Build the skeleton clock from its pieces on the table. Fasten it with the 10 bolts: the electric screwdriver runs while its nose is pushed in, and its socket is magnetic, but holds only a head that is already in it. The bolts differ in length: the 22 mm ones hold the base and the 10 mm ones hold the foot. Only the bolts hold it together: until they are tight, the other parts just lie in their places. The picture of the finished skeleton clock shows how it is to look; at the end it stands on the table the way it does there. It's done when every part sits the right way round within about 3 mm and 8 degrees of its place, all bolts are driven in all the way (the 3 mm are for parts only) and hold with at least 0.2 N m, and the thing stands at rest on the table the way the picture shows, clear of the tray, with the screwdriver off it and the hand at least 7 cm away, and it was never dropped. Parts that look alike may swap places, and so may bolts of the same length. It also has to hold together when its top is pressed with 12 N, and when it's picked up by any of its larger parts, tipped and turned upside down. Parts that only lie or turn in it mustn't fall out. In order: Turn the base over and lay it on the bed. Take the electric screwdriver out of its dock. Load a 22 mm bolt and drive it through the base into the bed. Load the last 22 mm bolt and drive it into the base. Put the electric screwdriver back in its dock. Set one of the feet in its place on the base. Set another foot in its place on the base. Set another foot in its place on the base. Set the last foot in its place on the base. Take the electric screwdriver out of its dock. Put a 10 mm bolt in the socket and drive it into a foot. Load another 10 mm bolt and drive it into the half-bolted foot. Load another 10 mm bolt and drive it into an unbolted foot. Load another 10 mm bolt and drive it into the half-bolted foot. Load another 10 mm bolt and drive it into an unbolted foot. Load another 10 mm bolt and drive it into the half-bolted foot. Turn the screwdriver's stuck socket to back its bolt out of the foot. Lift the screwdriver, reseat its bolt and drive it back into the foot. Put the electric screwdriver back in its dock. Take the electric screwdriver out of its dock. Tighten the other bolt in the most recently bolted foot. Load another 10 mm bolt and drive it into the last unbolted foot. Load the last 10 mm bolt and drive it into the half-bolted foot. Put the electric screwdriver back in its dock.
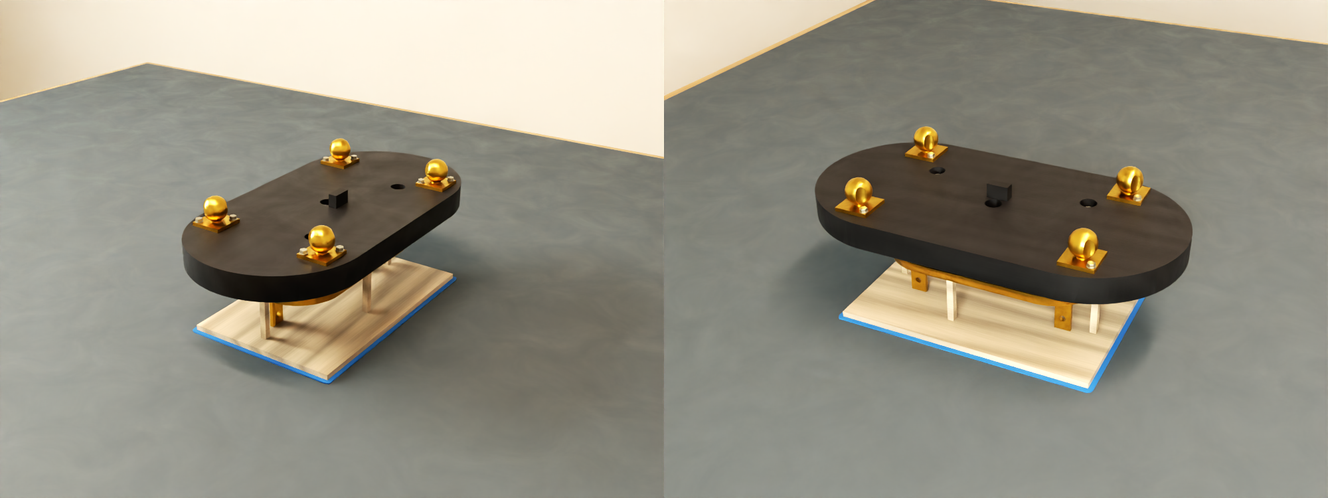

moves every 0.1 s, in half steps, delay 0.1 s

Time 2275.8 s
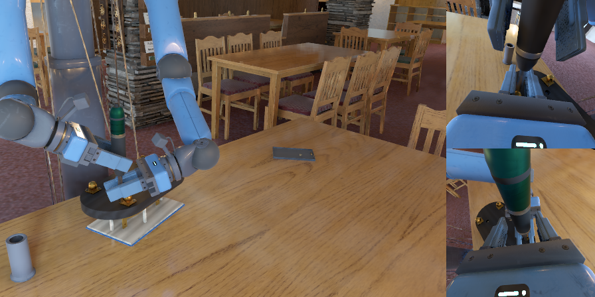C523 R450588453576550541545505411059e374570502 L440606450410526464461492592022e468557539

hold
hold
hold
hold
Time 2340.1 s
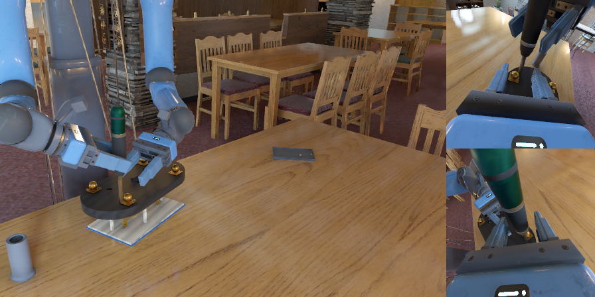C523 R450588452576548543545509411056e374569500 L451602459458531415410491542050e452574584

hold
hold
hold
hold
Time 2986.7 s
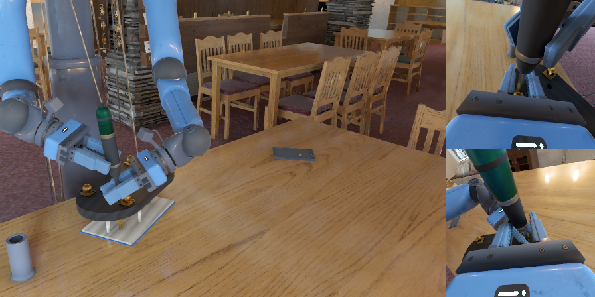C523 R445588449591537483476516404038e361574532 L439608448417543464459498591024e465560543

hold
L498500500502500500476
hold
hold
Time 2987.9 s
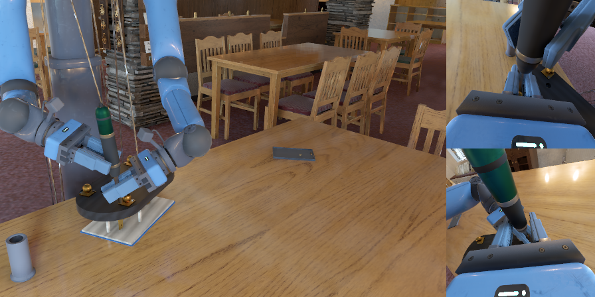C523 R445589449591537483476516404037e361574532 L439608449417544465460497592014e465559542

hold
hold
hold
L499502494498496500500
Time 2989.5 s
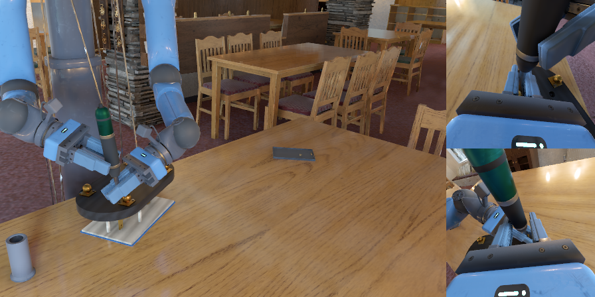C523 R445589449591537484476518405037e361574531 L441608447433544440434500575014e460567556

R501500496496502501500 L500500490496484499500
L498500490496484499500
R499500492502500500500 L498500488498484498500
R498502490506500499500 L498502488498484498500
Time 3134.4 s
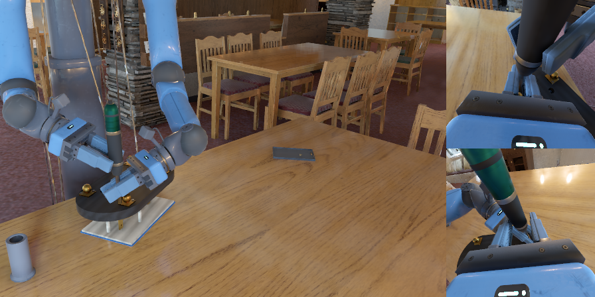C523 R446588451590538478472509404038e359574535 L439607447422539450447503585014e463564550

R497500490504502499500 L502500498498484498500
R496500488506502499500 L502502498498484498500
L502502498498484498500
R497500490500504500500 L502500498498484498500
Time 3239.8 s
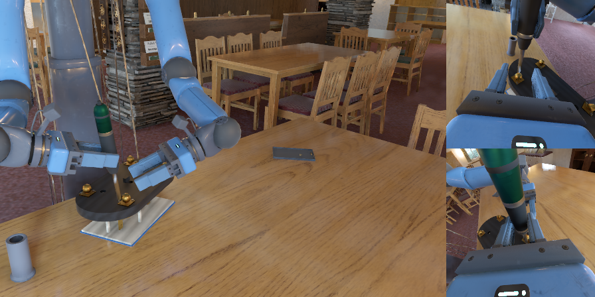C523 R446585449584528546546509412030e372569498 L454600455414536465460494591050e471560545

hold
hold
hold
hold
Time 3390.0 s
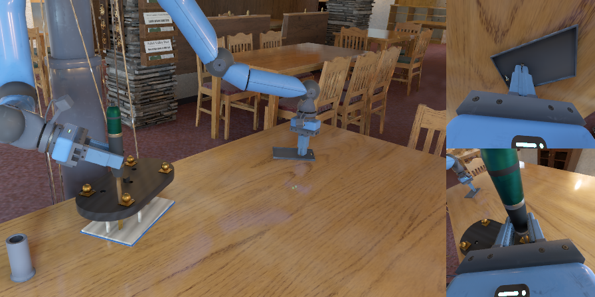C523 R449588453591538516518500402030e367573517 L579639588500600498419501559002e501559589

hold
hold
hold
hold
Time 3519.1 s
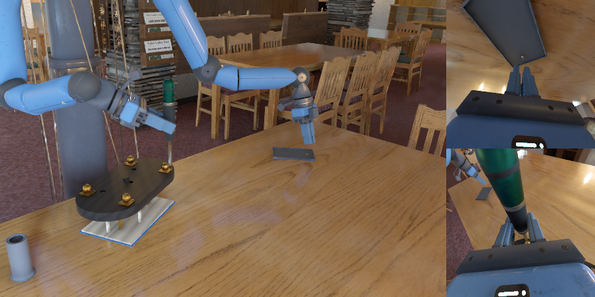C523 R472584498588546515517500401030e355574533 L584628585522595478569501573009e491565592

L504512499500474500500
L506516499500468498503
L506518499500468498503
L506518499500470500503
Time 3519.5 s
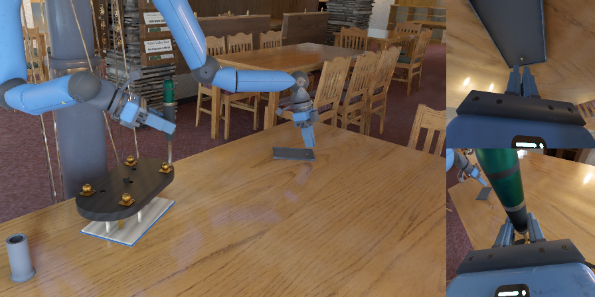C523 R472584498588546515517500401030e355574533 L585631585526595483553501585009e490565591

L508522499500480500503
L508524499500488500496
L506522499
L504516497
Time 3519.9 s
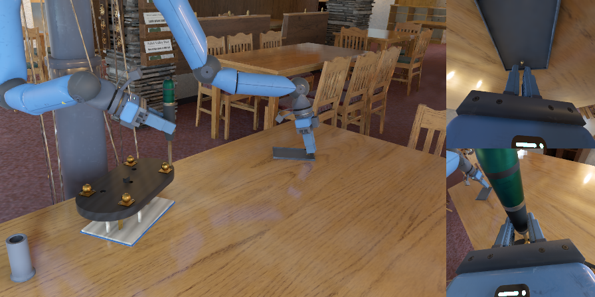C523 R472584498588546515517500401030e355574533 L587636585528595487540501592008e491565591

L500512498
L500508500
L500504500
hold
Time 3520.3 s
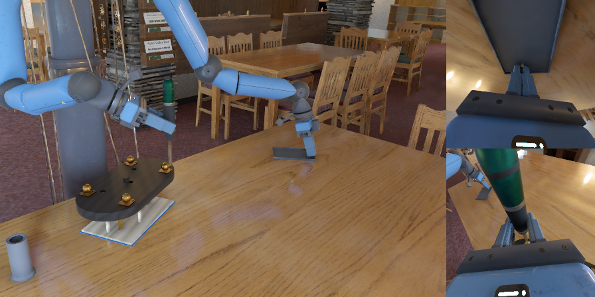C523 R472584498588546515517500401030e355574533 L587638585528595487540501592006e492564590

hold
L500502500500500500494
hold
hold
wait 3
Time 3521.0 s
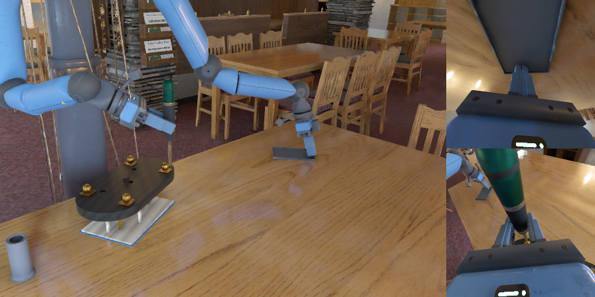C523 R472584498588546515517500401030e355574533 L587638585528595487540501592002e492564590

hold
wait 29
L498496500
L498488500
L494480503
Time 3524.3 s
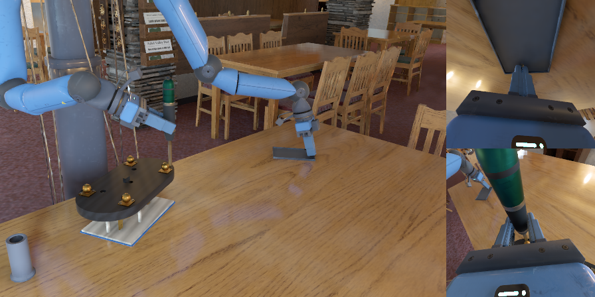C523 R472584498588546515517500401030e355574533 L587638585528595487540501592002e492564590

L487478506500502500500
L479486505500504500500
L475498506500504500500
L483508505
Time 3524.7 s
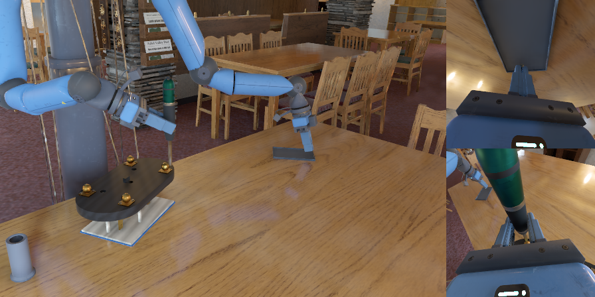C523 R472584498588546515517500401030e355574533 L583634586528595486542501591002e488566591

L492516501
L500516500
L502514500500502500514
L502510500500502500508
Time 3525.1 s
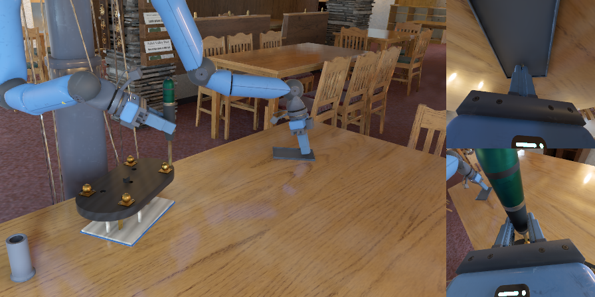C523 R472584498588546515517500401030e355574533 L582638586528595486543501590002e486567591

hold
hold
hold
hold
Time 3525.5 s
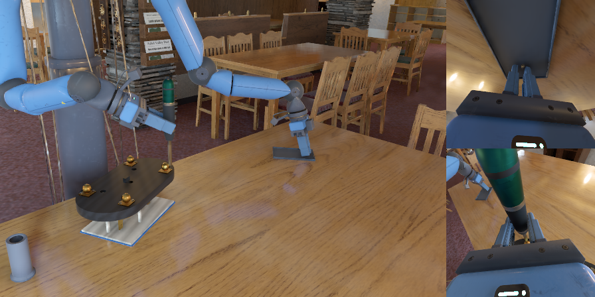C523 R472584498588546515517500401030e355574533 L582638586528595486543501590009e487567591

hold
L498502500503500506500
L500502500506500513500
L500504500509498521500
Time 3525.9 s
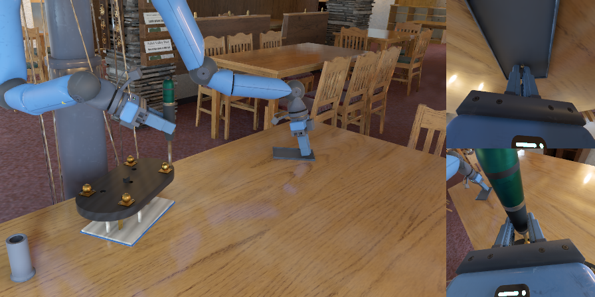C523 R472584498588546515517500401030e355574533 L582638586525596487543501590009e488566591

L500506502512500526500
L500504502512500528500
L500504502512500524500
L498504500509500517500
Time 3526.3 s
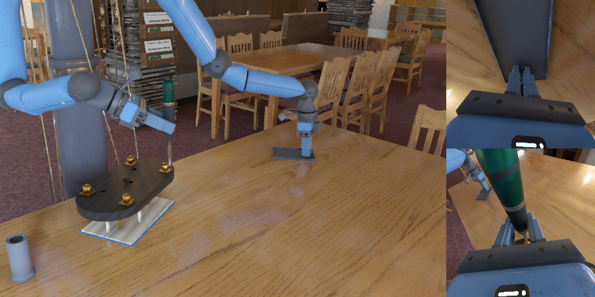C523 R472584498588546515517500401030e355574533 L582639586506600496543501590009e500560589

L498504500503500508500
L498504502500500502500
hold
L498504500500500500500
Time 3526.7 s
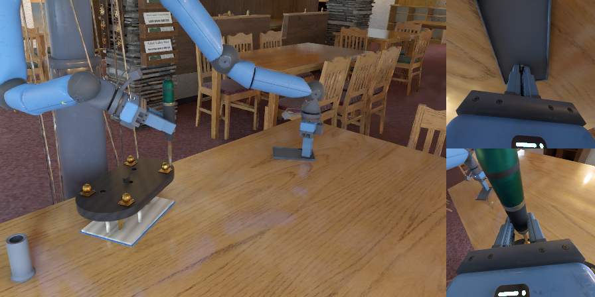C523 R472584498588546515517500401030e355574533 L582639586500600499543501590009e506556588

L500504500500500500491
hold
hold
hold
hold
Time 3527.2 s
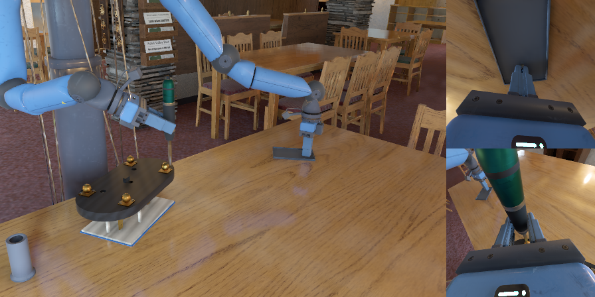C523 R472584498588546515517500401030e355574533 L582639586500600499543501590002e506556588

hold
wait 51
R500500502
R500502502
hold
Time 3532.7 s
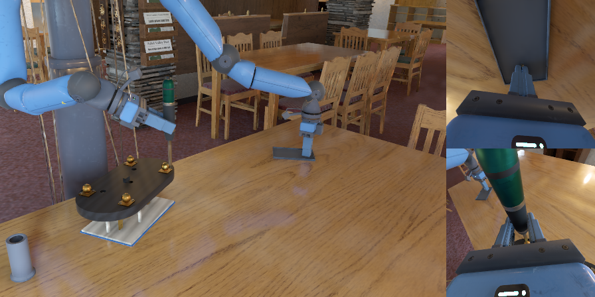C523 R472584498588546515517500401030e355574533 L582639586500600500543501590002e506556588

R502502500
R502504498
R500504498
hold
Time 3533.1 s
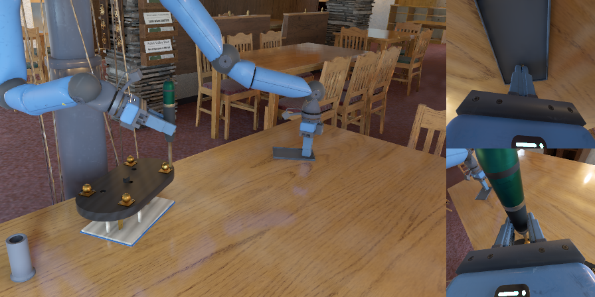C523 R472586498588546515517500401030e355574533 L582639586500600500543501590002e506556588

hold
hold
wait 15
R500500502
hold
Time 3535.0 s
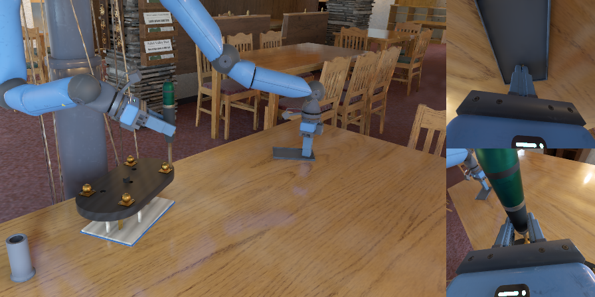C523 R472586498588546515517500401030e355574533 L582639586500600500543501590002e506556588

R500500502
R500502500
R500504500
hold
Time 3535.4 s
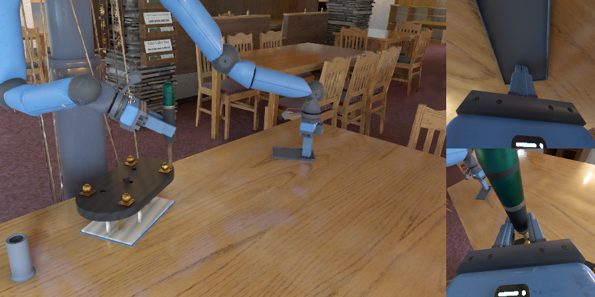C523 R472586498588546515517500401030e355574533 L582639586500600500543501590002e506556588

R500502500
hold
hold
R500502500
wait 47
R500506500
R500510500
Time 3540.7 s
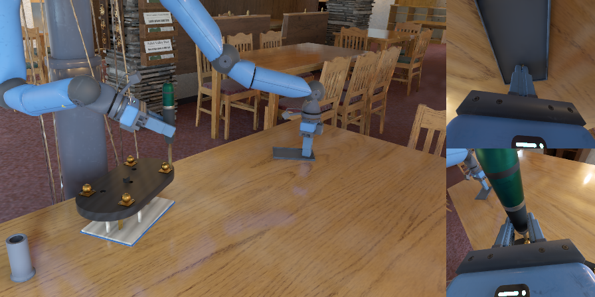C523 R472587498588545515517500401030e355574533 L582639586500600499543501590002e506556588

R500512500
R502512500
R502512500
R502512500
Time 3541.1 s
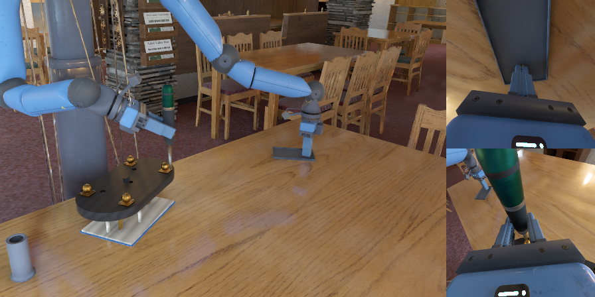C523 R472588498588545515517499401030e355574533 L582639586500600499543501590002e506556588

R502514500 L500504500
hold
R502516500
hold
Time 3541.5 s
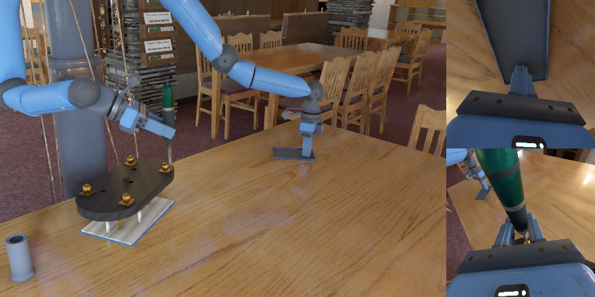C523 R472588498588545515517499401030e355574533 L582639586500600499543501590002e506556588

hold
hold
R502516500
hold
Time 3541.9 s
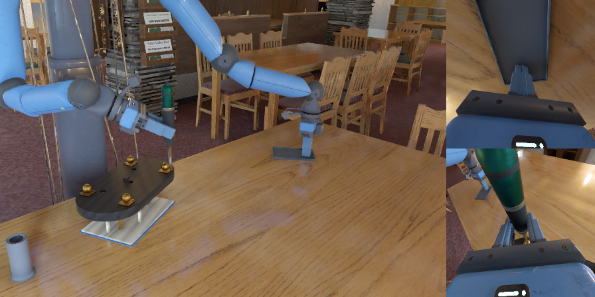C523 R471588498588545515517500401030e355574533 L582639586500600499543501590002e506556588

hold
R502518500
hold
hold
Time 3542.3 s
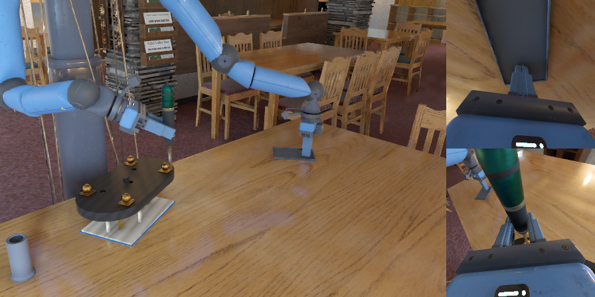C523 R471588498588544515517499401030e354574533 L582639586500600499543501590002e506556588

hold
hold
hold
hold
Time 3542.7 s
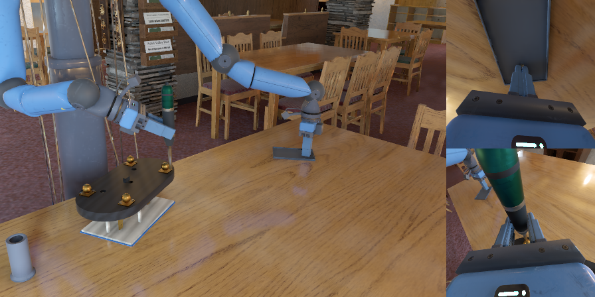C523 R471588498588544515517500401030e354574533 L582639586500600499543501590002e506556588

hold
hold
hold
hold
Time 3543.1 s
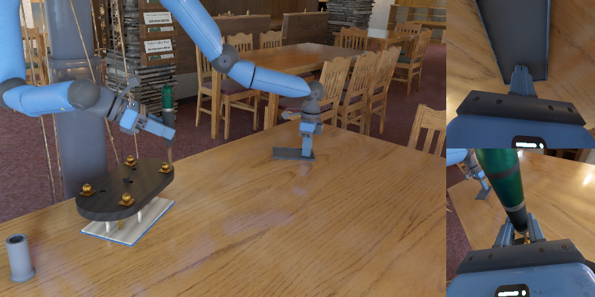C523 R471588498588544515517499401030e354574533 L582639586500600499543501590002e506556588

R502516500
hold
R502518500
hold
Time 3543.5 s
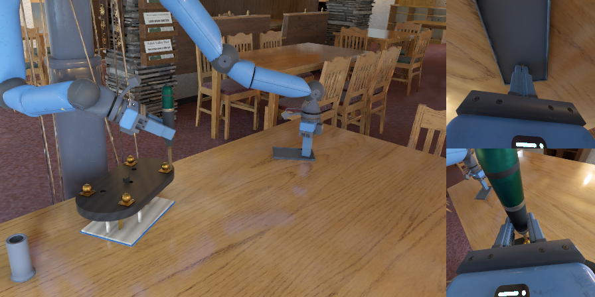C523 R471588498588544515517500401030e354574533 L582639586500600499543501590002e506556588

R502516500
hold
hold
R502518502
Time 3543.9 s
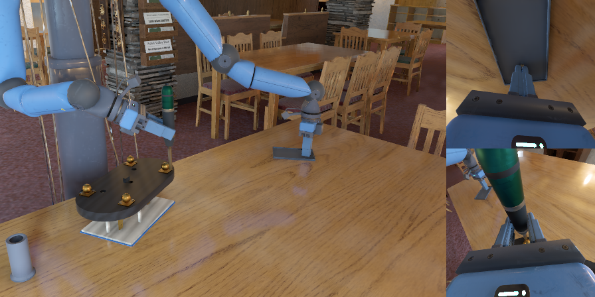C523 R471588498588544515517500401030e354574533 L582639586500600499543501590002e506556588

hold
R502516500
hold
R502518500
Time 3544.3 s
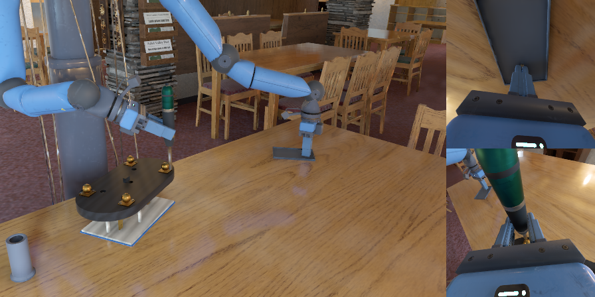C523 R471589498588544515517499401030e354574533 L582639586500600499543501590002e506556588

hold
hold
R502516500
hold
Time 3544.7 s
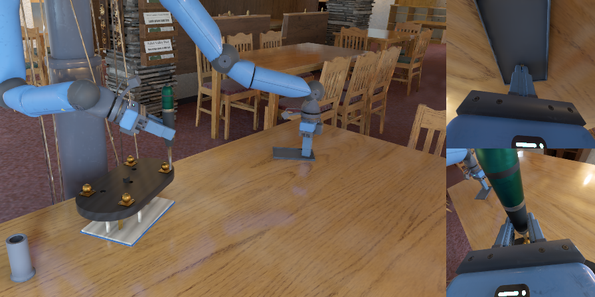C523 R471589498588544515517499401030e354574533 L582639586500600499543501590002e506556588

hold
hold
hold
hold
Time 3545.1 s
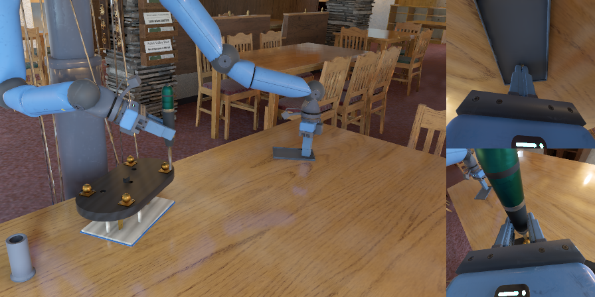C523 R471589498588544515517500401030e354574533 L582639586500600499543501590002e506556588

R502518500
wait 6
R502512502
R502506502
R502500502
R502494500
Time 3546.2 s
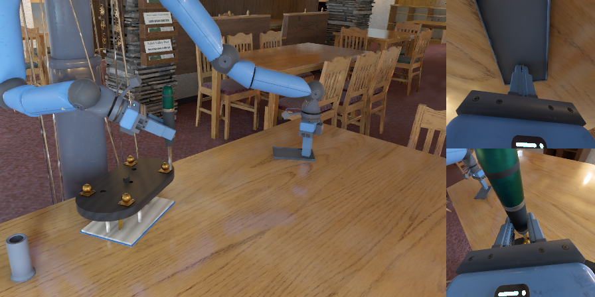C523 R472588498588545515517499401030e354574533 L582639586499600499543501590002e506556588

R502492500
R502492500
R500490500
R500490500
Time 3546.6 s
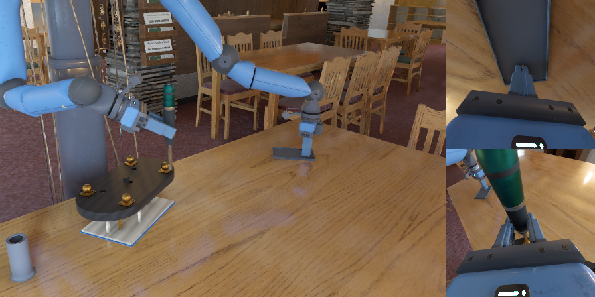C523 R472587498588546515517500401030e355574533 L582639586499600500543501590002e506556588

hold
hold
hold
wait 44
R500496500 L497494496498498500500
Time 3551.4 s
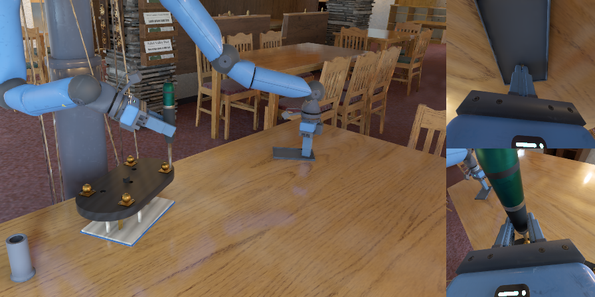C523 R472586498588546515517500401030e355574533 L582639586499600500543501590002e506556588

R500488500 L490480489496496501500
R498482500 L472470476492492503500
R496478501 L447472456487484506500
R496474499 L432474440483478509500
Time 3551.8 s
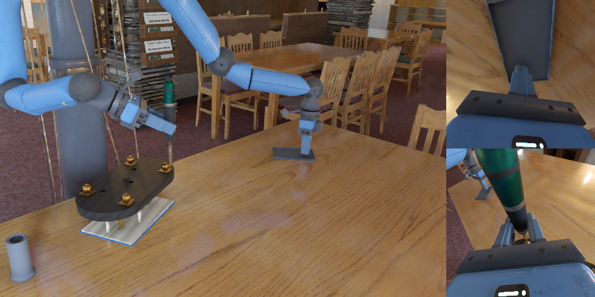C523 R472584498588546515517499401030e355574533 L579636583498600497540504592002e502559588

R496470499 L427472432480476513500
R491468493 L425470433478476515500
R479472485 L423470431478476515500
R472472476 L420472429480476517500
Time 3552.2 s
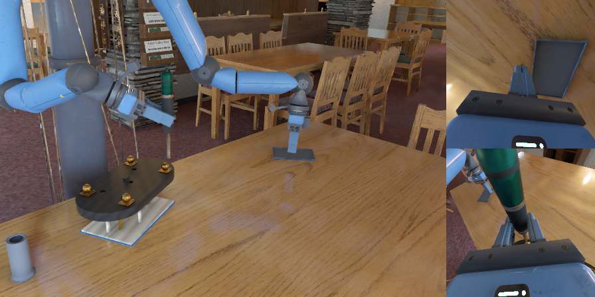C523 R471579497588546515517500401030e356574532 L563630570492598482522519595002e489566586

R465470473 L416470430481478519500
R463470469500498500500 L416470428481478521500
R463472467 L416470428481478523500
R467474467 L416472428482478525500
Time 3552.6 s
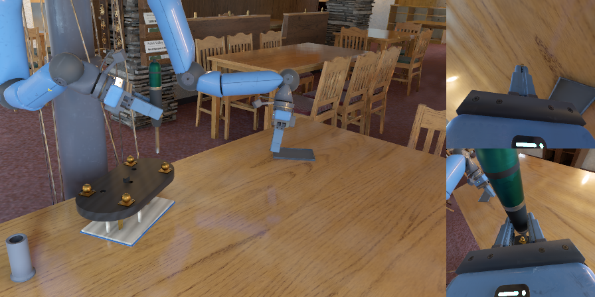C523 R463573491588546515517500401030e357574533 L546623554483593467502534594002e476571586

R467474469 L418472430482478525500
R467474471 L419472434482480527500
R469476472 L417472434482482529500
R474480476 L415472432484482531500
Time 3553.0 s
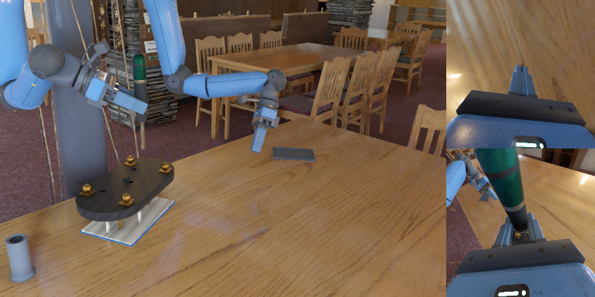C523 R456567484587546515518500402030e359574531 L528617539473583452480544588002e466573586

R481482481 L411470433487482532500
R488490488 L409470433487484532500
R493500493 L409472435487484534500
R495504497 L408476439487486536500
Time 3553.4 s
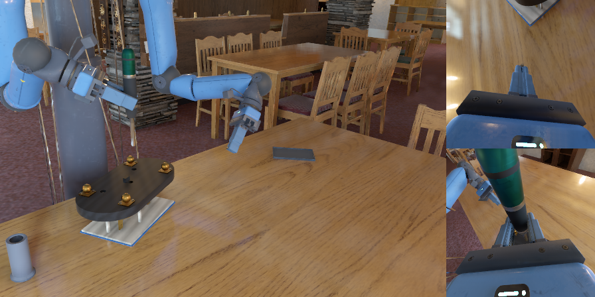C523 R452564480587546516518500402030e361574529 L509611525462570440459545579002e456574587

L409476437487488536500
L411476437489488536500
L413476436492488538500
L413476436492490540500
